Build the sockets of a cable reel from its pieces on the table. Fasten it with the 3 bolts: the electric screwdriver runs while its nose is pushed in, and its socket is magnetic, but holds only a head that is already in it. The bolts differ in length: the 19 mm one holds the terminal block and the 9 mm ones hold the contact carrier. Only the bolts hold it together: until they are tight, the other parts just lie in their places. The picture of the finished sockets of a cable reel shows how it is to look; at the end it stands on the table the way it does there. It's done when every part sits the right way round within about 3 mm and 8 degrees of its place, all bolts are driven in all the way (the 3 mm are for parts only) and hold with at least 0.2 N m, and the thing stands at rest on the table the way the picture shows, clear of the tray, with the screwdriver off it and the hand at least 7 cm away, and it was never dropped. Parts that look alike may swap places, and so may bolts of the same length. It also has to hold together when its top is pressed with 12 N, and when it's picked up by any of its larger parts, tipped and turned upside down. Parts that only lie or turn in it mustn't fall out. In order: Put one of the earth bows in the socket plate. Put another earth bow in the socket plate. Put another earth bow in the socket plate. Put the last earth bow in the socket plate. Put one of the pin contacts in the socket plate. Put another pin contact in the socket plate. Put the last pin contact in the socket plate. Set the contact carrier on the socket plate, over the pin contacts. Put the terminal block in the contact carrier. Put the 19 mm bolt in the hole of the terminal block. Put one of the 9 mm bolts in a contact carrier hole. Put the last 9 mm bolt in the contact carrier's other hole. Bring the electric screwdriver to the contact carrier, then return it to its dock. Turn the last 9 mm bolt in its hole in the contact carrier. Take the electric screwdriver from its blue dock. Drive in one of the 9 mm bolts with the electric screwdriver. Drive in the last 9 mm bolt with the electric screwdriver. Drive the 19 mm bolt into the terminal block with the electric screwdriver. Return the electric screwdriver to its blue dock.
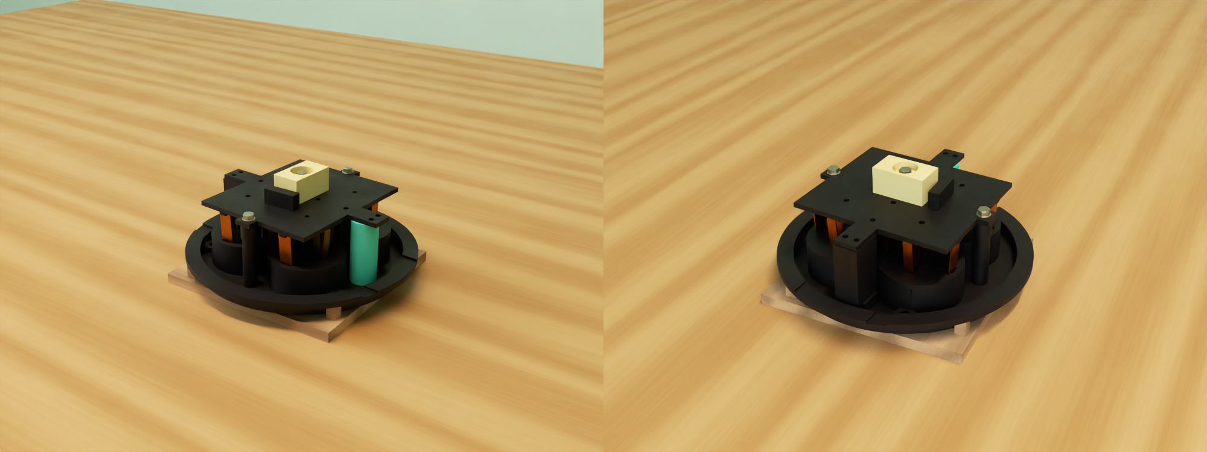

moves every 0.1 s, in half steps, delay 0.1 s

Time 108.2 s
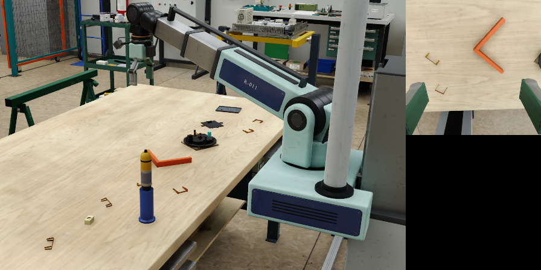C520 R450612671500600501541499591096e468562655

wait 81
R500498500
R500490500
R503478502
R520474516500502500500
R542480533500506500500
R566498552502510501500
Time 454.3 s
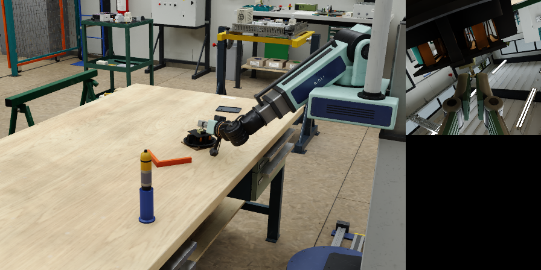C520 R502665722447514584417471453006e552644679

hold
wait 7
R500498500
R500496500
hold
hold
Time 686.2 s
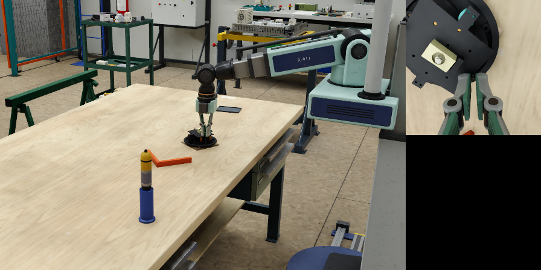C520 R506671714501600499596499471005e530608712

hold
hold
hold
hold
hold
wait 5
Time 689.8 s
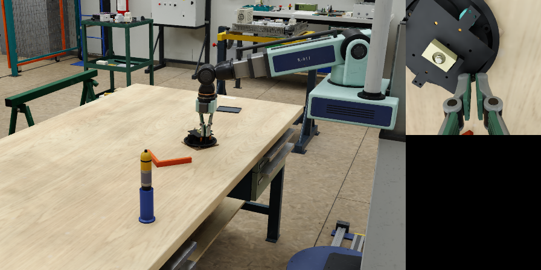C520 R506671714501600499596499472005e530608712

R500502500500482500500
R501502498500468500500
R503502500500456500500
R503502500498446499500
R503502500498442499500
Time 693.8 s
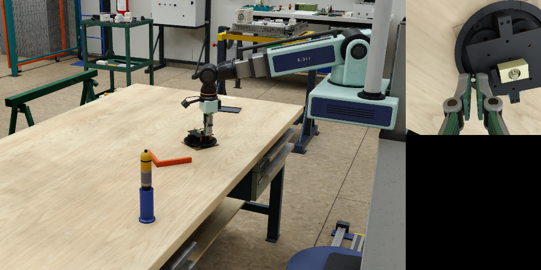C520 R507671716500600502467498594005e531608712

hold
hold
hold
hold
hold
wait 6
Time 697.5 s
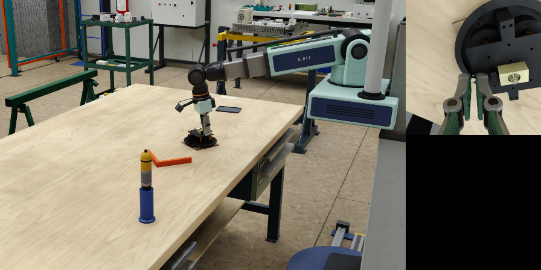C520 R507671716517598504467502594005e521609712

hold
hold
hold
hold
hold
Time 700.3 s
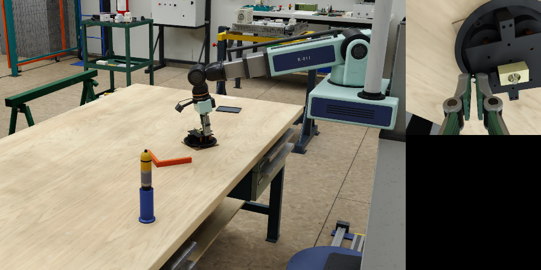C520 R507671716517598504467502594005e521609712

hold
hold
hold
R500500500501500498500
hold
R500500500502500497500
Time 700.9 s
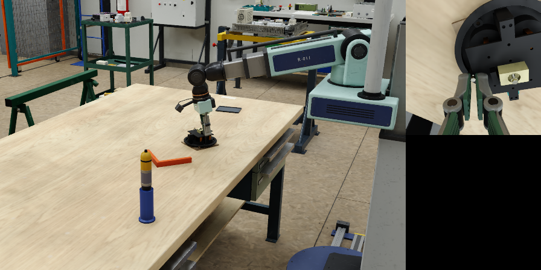C520 R507671716517598504467502594005e521609712

hold
hold
hold
hold
hold
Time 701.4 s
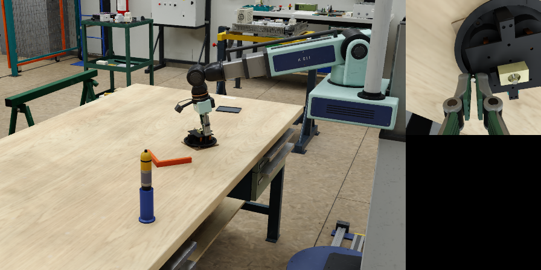C520 R506671716518598505467501594005e520609711

hold
hold
hold
hold
hold
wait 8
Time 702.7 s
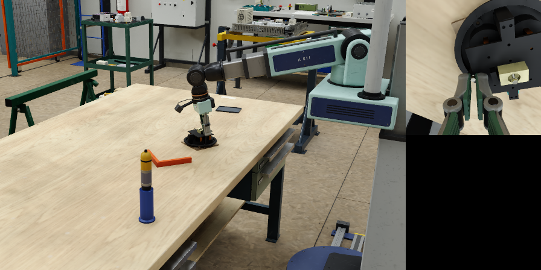C520 R507671716518598505467501594005e520609711

hold
hold
hold
hold
hold
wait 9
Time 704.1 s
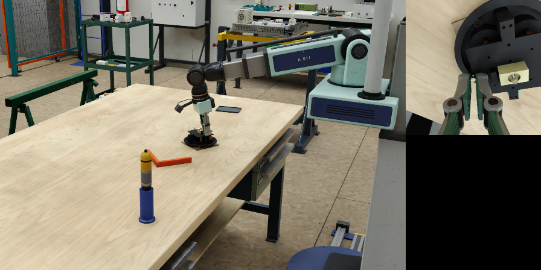C520 R507671716518598505467501594005e520609711

hold
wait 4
R500500500500500500514
R500500500500500500506
hold
hold
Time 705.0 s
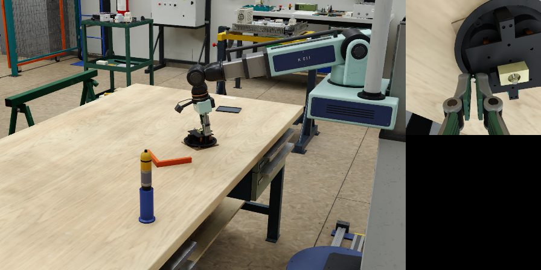C520 R507671716518598505467501594012e520609711

hold
hold
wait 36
R500490500
R500478497
R493462479
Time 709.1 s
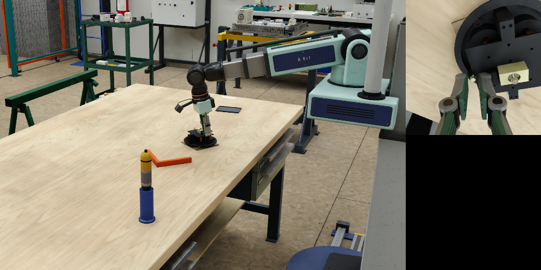C520 R506670716519598505467501594012e520608711

R486448456
R479446427500500503500
R472450406499502504500
R467458390
R464462385499502504540
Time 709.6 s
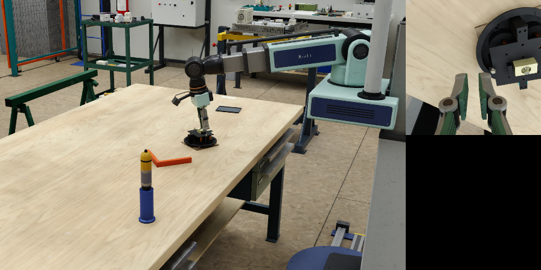C520 R503660704517598505467501595012e517599699

R463464382499502504540
R465466383496502505540
R465466383496502505526
R465468383
R466468382499502504500
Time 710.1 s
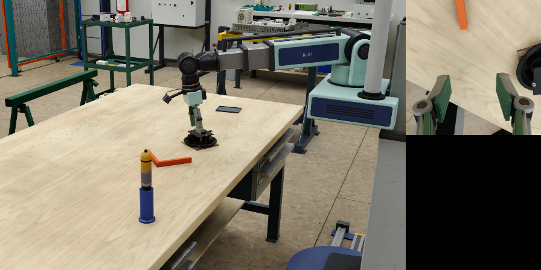C520 R495652679514599504469501595052e511593678

R466468382498502506500
R466468382
R466468382496500505500
R465466383498500503500
R465466383499502504500
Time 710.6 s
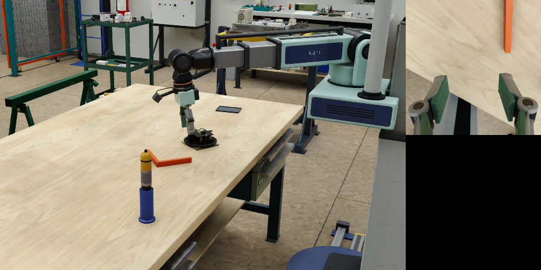C520 R488645653511599503469500595056e504587657

R465464383499502504500
R465464383498502506500
R465466383
R465466383498502506500
R463466382
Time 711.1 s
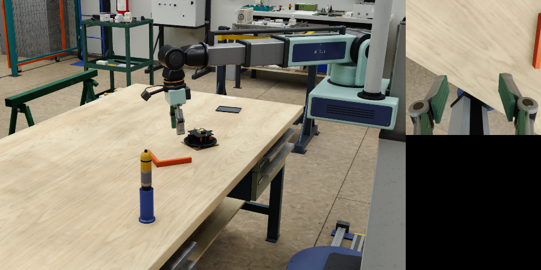C520 R480638628507600503470500596056e498581635

R463466382498502506500
R462466383
R463466382498500506500
R463466382
R465466380498502506500
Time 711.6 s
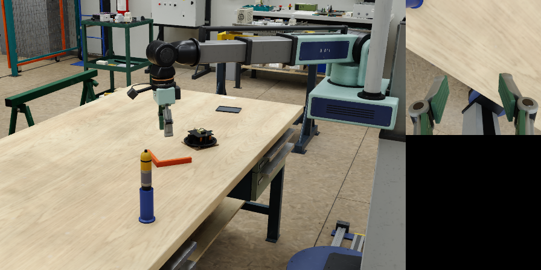C520 R472630603504600502471499596056e491574613

R465466380
R465468383499502504500
R467472387499502504500
R469478397
R477492423498500503500
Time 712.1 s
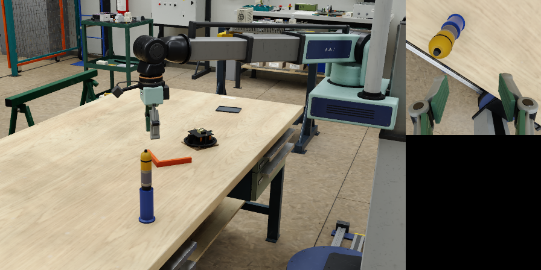C520 R465623578501600501473499596056e484568590

R486508456
R495514481
hold
hold
hold
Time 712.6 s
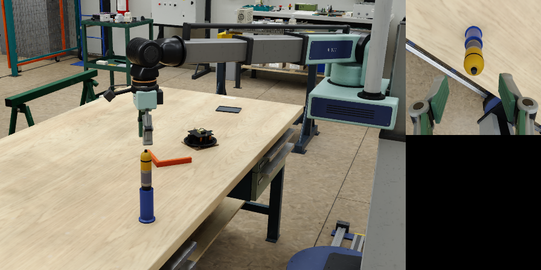C520 R462624570499600500473499596056e482569585

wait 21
R500502500
R500518500501500498500
R500548500502500491500
R500586500505500484500
R499612502506500479500
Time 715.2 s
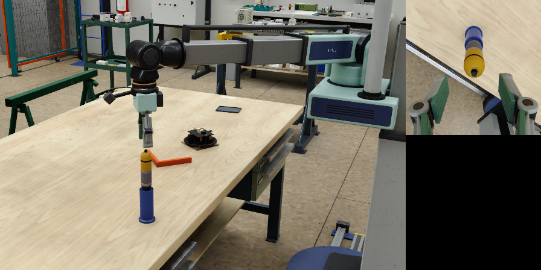C520 R462629570502600501473500596056e480575584

R500616503506500479500
R503592502505500484500
R503556502503500490500
hold
hold
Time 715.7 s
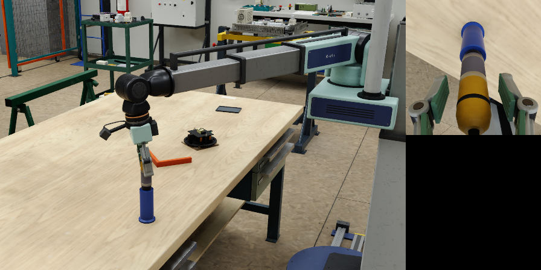C520 R463648571514599505472499596056e474591583

hold
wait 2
R500500500500500500460
R500500500500500500460
R500500500500500500460
R500500500500500500461
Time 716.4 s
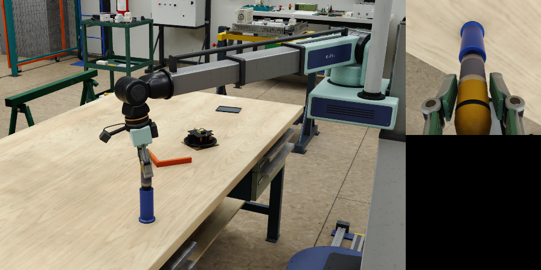C520 R463648571514599505472499596030e474591583

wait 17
R500494500
R500480500
R500454500
R502422501
R502398501
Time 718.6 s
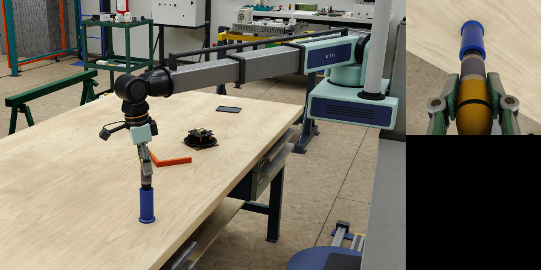C520 R463644571514599505472499596030e474586583

R501386498
R501394498
R501418498
R500446500
R502472501
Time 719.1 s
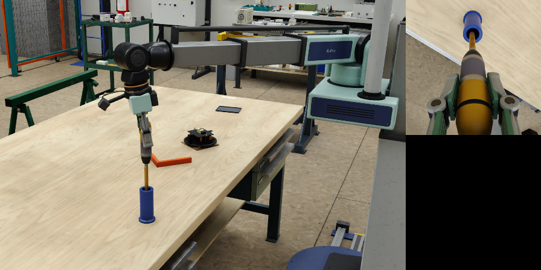C520 R463623571514599505472499596030e475568582

hold
R500496500
hold
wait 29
R502498504
R503498515
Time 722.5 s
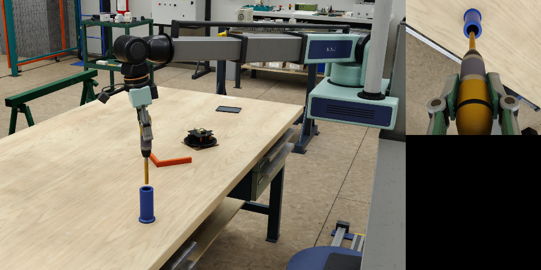C520 R463621571514599505472499596030e475567583

R510498533
R519498560
R524500585
R529500605
R532500614
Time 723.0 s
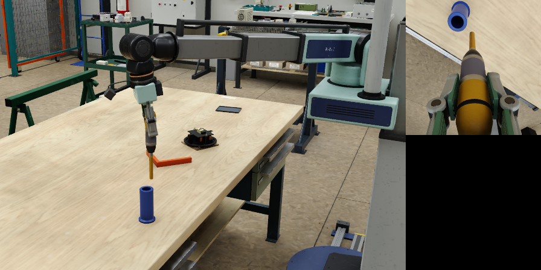C520 R467622584514599505472499596030e479567595

R535500617
R535500620
R535498620
R534498621
R534500621
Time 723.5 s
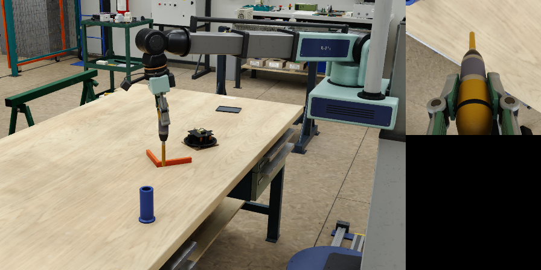C520 R474622609514599505472499596030e487568619

R534502621
R536502623
R536500623
R536500623
R534500621
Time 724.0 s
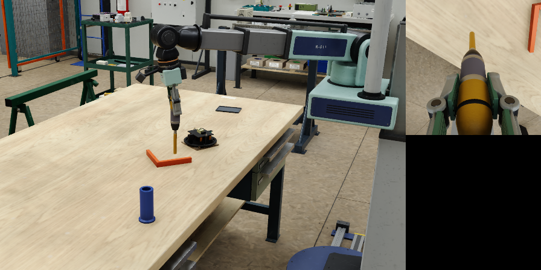C520 R481622636514599505472500596030e496568642

R535500620503500500500
R535500620
R535500620
R534500621
R535500620
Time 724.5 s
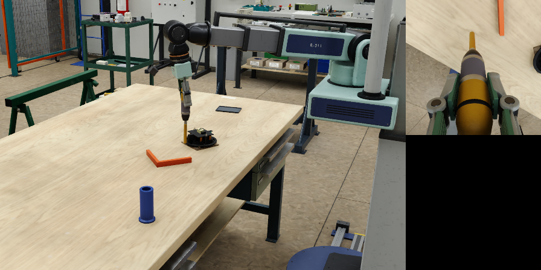C520 R489623661514599505473499596030e504569665

R534500618
R534500618
R533500620
R534500621
R534500621
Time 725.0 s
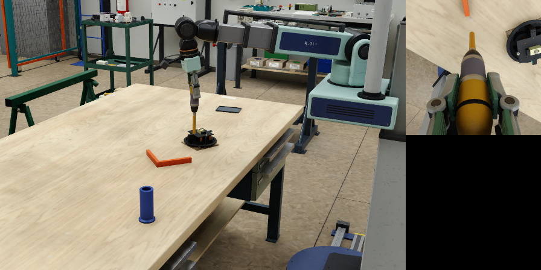C520 R496623687514599505473499596030e512570687

R534500621
R535500617
R533502610
R529504592
R520510562
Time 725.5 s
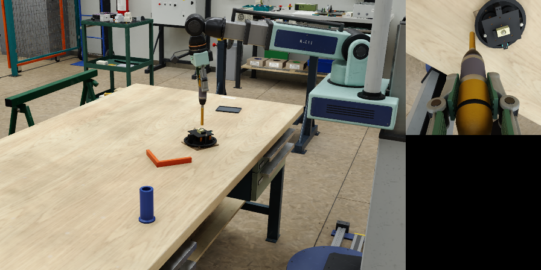C520 R503624711514599505472499596030e520570707

R511514534
R504510514
hold
hold
hold
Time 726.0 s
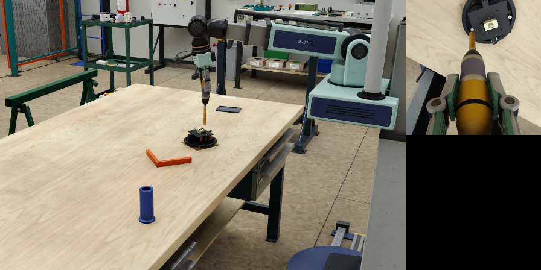C520 R505626716514599506472498596030e521572710

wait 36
R500502500
R503518500
R506538502503500500500
R509554502
R509552502
R507534501
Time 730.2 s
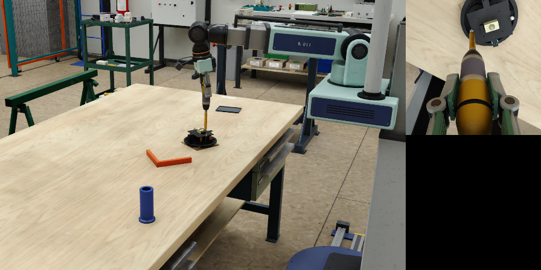C520 R506634716515599507472497596030e522578710

hold
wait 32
R500500500
R500502500
R500506500
R500506500
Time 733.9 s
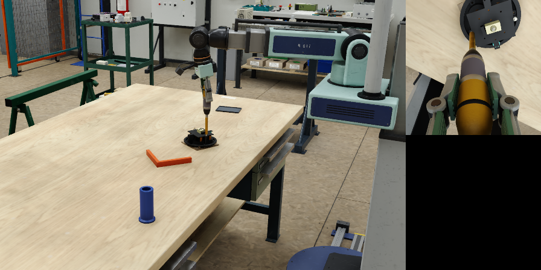C520 R506636716515599507472497596030e523580710

R500508500
hold
hold
R500506500
hold
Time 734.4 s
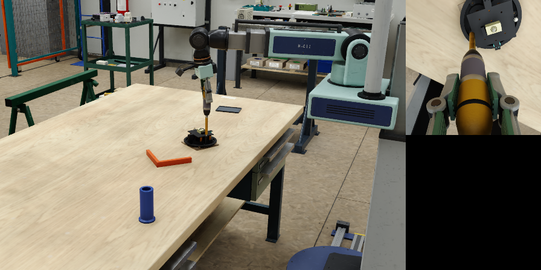C520 R506636716514599507472497596030e523581710

R499508502
hold
hold
R500506500
hold
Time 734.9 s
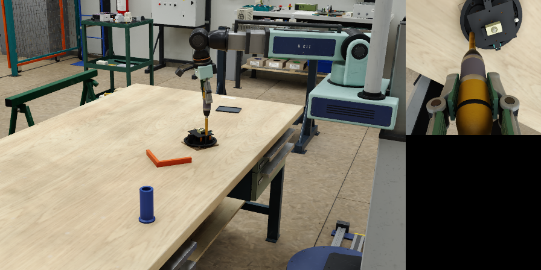C520 R506637716515599507472498596030e522581710

R500508500
hold
hold
hold
hold
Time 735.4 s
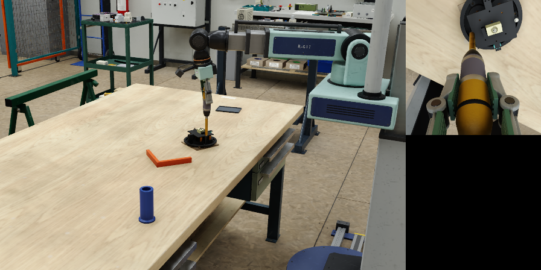C520 R506637716515599507472497596030e523582710

hold
hold
hold
hold
R500506500
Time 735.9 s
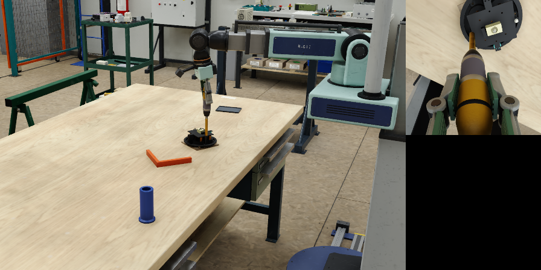C520 R506638716515599507472497596030e523582710

R500508500
hold
hold
hold
R499508502
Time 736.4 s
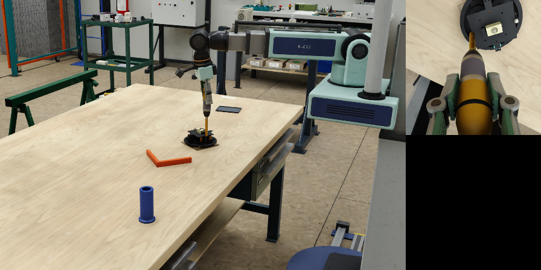C520 R506638716514599507472497596030e523582710

hold
hold
hold
R500508500
hold
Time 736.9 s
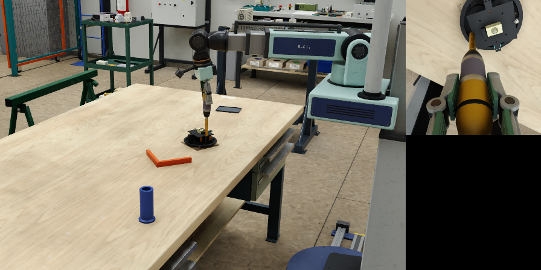C520 R506638716515599507472498596030e522582710

hold
R500508500
hold
hold
hold
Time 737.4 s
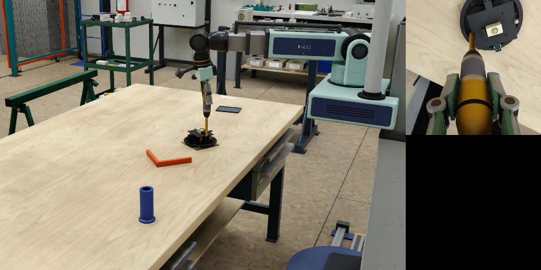C520 R506638716514599507472497596030e523582710

hold
hold
hold
hold
hold
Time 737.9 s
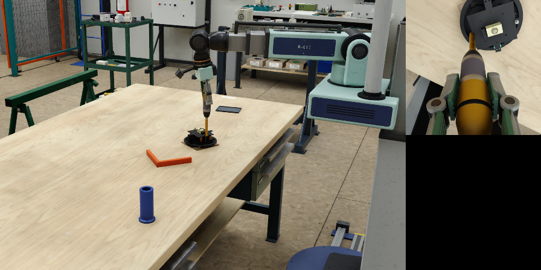C520 R506638716514599507472497596030e523582710

hold
hold
R500504503498500499500
R499500507496500499500
R496498518487500497500
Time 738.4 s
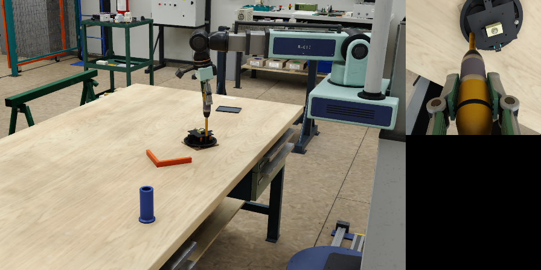C520 R506638716514599506472498596030e523582711

R490500533475500493500
R487506546466500491500
R486508550462500490500
R487510549463500489500
R487512546465500490500
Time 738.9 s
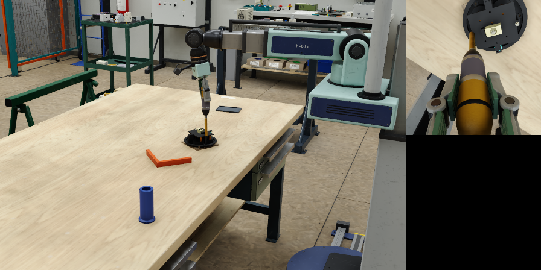C520 R504638724520597486473519594030e516584729

R488514541469500491500
R491512534473500492500
R493508522484498495500
R496504512491498498500
R499498504
